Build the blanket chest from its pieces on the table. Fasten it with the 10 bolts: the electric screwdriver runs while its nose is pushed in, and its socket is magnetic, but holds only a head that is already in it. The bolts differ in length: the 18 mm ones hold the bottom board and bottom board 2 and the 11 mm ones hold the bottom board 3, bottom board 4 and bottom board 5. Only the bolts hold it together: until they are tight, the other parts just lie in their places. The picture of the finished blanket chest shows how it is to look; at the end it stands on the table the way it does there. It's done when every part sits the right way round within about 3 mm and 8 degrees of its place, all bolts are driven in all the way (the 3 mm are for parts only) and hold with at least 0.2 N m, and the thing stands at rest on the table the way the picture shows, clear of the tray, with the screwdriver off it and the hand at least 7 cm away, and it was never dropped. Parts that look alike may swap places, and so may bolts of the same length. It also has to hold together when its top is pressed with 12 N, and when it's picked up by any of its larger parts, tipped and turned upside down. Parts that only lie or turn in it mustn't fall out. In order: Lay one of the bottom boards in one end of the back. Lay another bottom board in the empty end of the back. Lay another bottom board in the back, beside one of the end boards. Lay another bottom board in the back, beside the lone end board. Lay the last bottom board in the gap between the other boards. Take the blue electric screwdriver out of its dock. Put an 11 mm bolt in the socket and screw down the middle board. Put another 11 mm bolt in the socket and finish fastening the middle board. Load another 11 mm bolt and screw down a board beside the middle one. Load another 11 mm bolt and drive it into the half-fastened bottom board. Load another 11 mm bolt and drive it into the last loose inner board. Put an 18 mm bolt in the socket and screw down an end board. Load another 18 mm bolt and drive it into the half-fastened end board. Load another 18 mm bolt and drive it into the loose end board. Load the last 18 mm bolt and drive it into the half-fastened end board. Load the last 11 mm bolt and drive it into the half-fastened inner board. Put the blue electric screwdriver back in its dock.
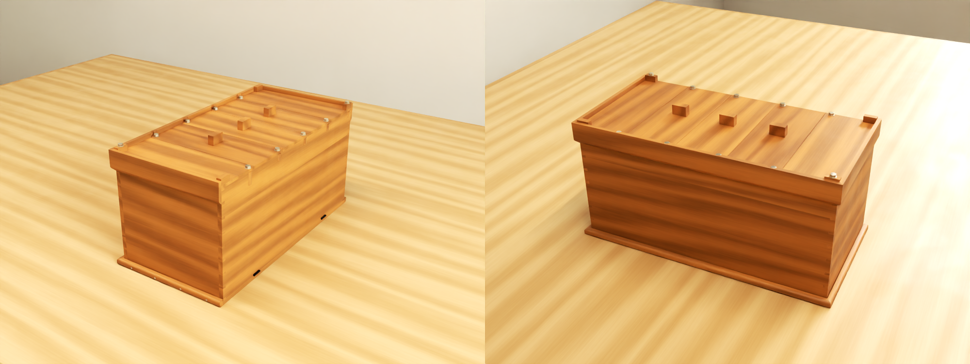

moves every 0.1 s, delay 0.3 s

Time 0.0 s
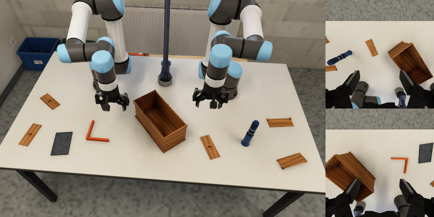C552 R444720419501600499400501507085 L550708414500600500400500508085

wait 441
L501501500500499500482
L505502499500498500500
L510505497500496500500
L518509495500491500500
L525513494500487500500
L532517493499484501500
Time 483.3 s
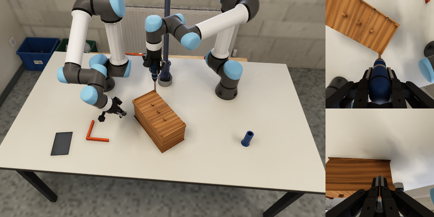C552 R451762447544584531441501581002 L489725490500600499410500544034

R536493506505509490500
R535495506504509490500 L500504500
R534496505504508490500
R530497504503507491500
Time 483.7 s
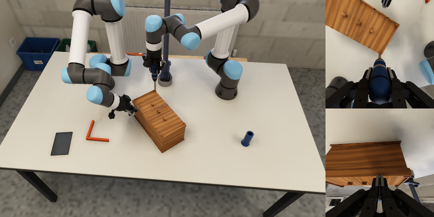C552 R467757450558575532452500588002 L489725490500600499410500544034

R526499503502507492500 L500503500
R522502502502506493500
R518505502501504494500
R510508501500503496500
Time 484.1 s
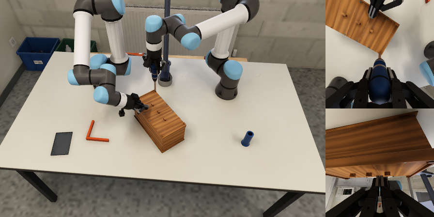C552 R480756453569566529461501592002 L489725490500600499410500544034

R504509500
R501508500 L500504500
R500506500
R499504500
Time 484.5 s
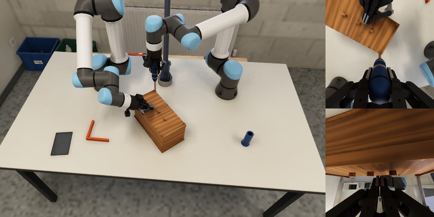C552 R485759453574562527465501594002 L489725490500600499410500544034

R499503500
R500502499
R500502499
hold
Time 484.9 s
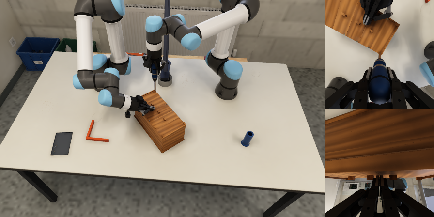C552 R485761454574561527465502594002 L489725490499600499410500544034

hold
hold
L500503500
L500505500
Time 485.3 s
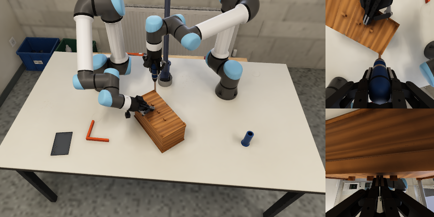C552 R485761453574561527465502594002 L489725490499600499410500544034

L499507500
hold
hold
hold
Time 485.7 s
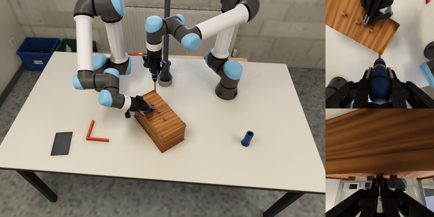C552 R485761453574561527465502594002 L489726490499600499410500544034

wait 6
L500503500
L500499500
L500489499
L500478498
R500498500 L494473489500501501500
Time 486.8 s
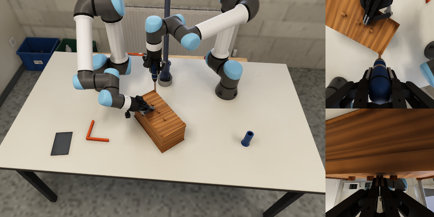C552 R485761453574561527465502594002 L489725490500600499410500544034

R500493501 L486477475500502500500
R496486497500500499500 L480483463500503499500
R488482491501500498500 L478486458500503500500
R479484485502499496500 L477488458500503500500
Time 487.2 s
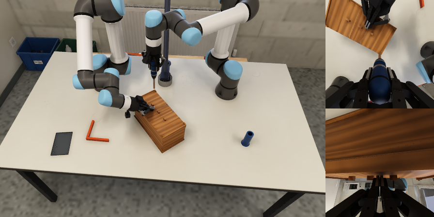C552 R485760453574561526465502594002 L486716485499600499411500546034

R473490481503499494500 L478488460500503500500
R469494477503500494500 L479488461500503500500
R468496476503500494500 L480487461499503500500
R469496478503499494500 L480487460499503500500
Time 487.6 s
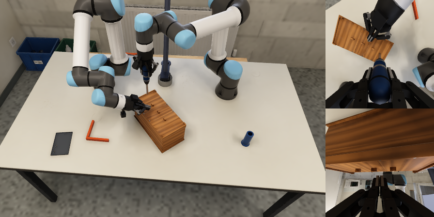C552 R477753448578557527465502594002 L477710466499600499413500550034

R471496481503499494500 L480486458500503501500
R476496484502499495500 L481488460500503501500
R484497489501499496500 L484490466500502500500
R491499494501500498500 L488493476500502500500
